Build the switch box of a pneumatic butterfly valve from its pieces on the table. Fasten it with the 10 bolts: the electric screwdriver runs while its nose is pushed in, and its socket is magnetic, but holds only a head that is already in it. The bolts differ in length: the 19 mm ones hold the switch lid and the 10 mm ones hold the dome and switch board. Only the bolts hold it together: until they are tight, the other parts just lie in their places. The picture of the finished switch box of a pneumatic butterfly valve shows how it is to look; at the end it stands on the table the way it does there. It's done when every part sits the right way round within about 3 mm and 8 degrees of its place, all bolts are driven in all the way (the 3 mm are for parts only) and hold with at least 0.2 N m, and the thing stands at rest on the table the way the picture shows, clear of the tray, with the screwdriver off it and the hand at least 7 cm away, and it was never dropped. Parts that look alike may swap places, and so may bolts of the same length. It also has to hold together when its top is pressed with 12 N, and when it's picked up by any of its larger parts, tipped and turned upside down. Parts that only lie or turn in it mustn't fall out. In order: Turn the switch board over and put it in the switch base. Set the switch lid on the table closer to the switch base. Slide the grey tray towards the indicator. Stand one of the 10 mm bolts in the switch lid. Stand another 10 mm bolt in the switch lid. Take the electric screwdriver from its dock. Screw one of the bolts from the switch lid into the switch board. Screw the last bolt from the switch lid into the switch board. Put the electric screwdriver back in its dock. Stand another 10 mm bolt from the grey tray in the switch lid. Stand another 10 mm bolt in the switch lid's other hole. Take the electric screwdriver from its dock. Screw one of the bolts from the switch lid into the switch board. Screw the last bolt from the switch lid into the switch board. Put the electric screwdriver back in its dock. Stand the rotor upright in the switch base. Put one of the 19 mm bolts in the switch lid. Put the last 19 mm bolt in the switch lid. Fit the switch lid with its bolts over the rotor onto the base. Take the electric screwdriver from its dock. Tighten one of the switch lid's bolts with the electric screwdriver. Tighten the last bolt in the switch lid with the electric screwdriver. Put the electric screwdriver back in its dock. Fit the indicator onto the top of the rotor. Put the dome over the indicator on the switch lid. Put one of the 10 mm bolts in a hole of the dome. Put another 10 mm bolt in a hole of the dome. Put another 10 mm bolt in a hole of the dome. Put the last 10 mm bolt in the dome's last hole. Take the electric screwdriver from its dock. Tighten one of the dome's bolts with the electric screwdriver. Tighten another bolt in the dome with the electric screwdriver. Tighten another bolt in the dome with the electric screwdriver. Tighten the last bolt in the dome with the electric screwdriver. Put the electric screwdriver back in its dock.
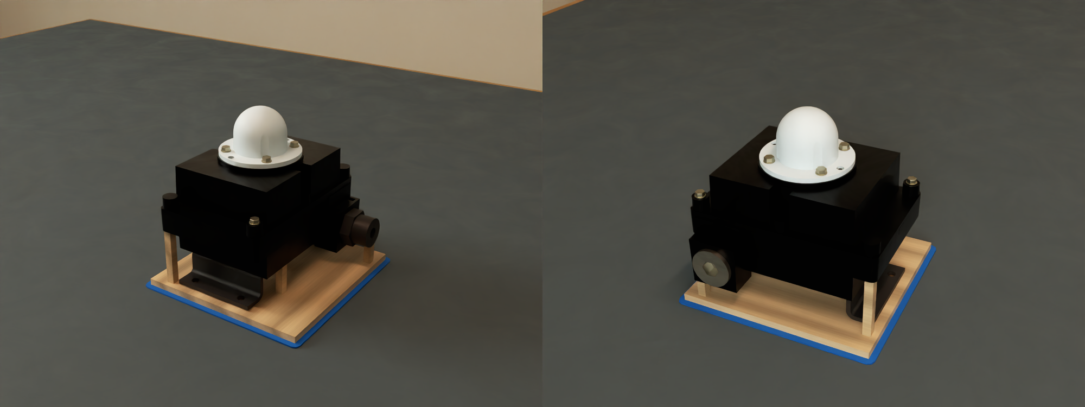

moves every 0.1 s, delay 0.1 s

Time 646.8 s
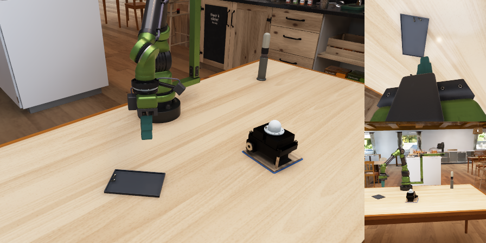C529 R474614427498600493480507598000e484513497

R458530487503515498500
R461532489503513499500
R464532491503511499500
R472529493502509499500
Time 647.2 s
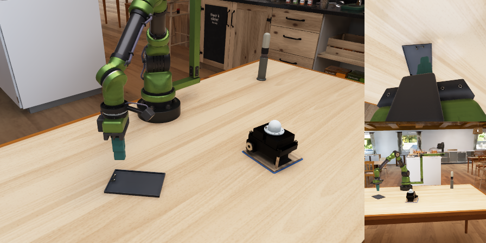C529 R456627422500600498501502600000e483521481

R480525495501507500500
R489517497
R496509498500502500500
R499503499
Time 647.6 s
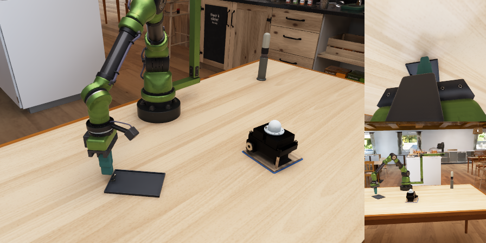C529 R449637420500600500509500600000e479528470

hold
hold
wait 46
R500500500500499501500
R500498499500499502500
